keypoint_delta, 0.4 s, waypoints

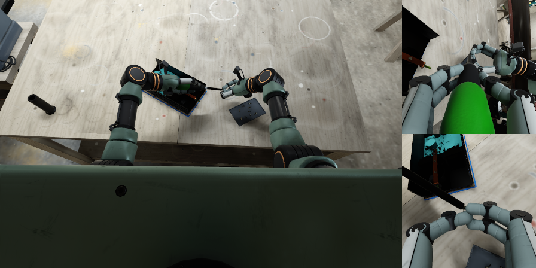R 99 732 485, -60 73 33, 63 17 76, 0, tips 0 -4 129, 12 4 131, -12 3 130. L -28 644 448, 79 55 27, 60 -78 -17, 20, tips 0 21 145, 12 -16 146, -12 -17 146. Base. Camera 830, 0 93 36, 100 0 0

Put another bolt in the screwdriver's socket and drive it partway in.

R497500500497500497503501504t500502498i500497498m500498499 L500500500490510508510490489t500469485i500526487m500528485 B500500500
